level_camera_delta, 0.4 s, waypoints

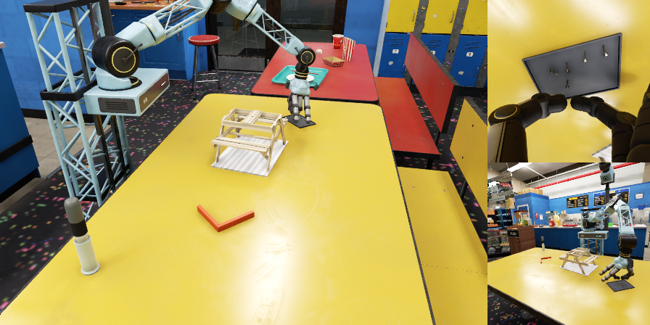R 232 692 1697, -15 99 -6, 21 -3 -98, 4, tips 0 -15 158, 30 122 159, 0 13 161, -30 124 157. Base. Camera 729, 0 49 87, 100 1 0

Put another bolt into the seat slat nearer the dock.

R505528502500499501499t500500500i500503497m500500500r500500500 B500500500
